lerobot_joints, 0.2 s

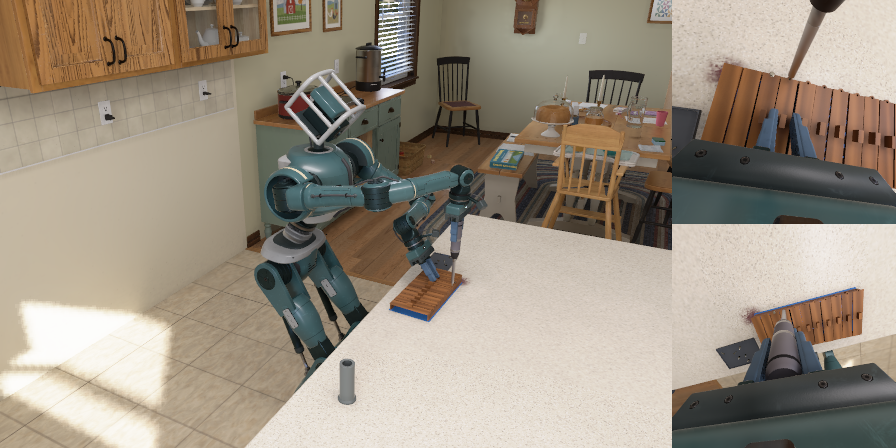R joints 99 0 -92 57 -81 94 61, 535 34 218, 0 0 -100, -6 -100 0, 33. L joints 57 24 -82 111 -156 89 80, 468 36 49, 58 -3 -81, -4 -100 0, 18. Torso joints 342. Base. Camera 1035 -1652 985, -45 80 -39, 87 49 0
{"right_j1.pos": 99.1, "right_j2.pos": -0.4, "right_j3.pos": -91.7, "right_j4.pos": 56.7, "right_j5.pos": -81.4, "right_j6.pos": 93.5, "right_j7.pos": 60.9, "right_grip.pos": 30, "left_j1.pos": 57.2, "left_j2.pos": 24.2, "left_j3.pos": -82.0, "left_j4.pos": 111.4, "left_j5.pos": -155.5, "left_j6.pos": 88.9, "left_j7.pos": 80.2, "left_grip.pos": 17, "t1.pos": 341.8, "forward.pos": 0.0, "left.pos": 0.0, "turn_left.pos": 0.0}

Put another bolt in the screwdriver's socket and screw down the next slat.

{"right_j1.pos": 99.0, "right_j2.pos": -0.2, "right_j3.pos": -91.8, "right_j4.pos": 57.2, "right_j5.pos": -81.4, "right_j6.pos": 93.4, "right_j7.pos": 61.2, "right_grip.pos": 0, "left_j1.pos": 57.0, "left_j2.pos": 24.2, "left_j3.pos": -82.1, "left_j4.pos": 111.1, "left_j5.pos": -155.8, "left_j6.pos": 88.5, "left_j7.pos": 80.2, "left_grip.pos": 17, "t1.pos": 341.9, "forward.pos": 0.0, "left.pos": -0.2, "turn_left.pos": 0.0}
